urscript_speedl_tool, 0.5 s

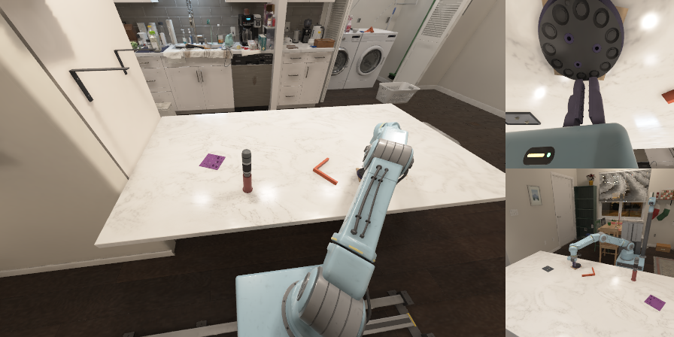R 570 594 626, 0 100 0, -99 0 -11, 8. Base. Camera 1397, 0 70 71, 100 0 0

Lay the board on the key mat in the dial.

speedl(in_tool([-0.011, 0.000, -0.031, 0.00, 0.00, 0.00]), a=5)
rq_move(223)
set_base([0.000, 0.000, 0.000])
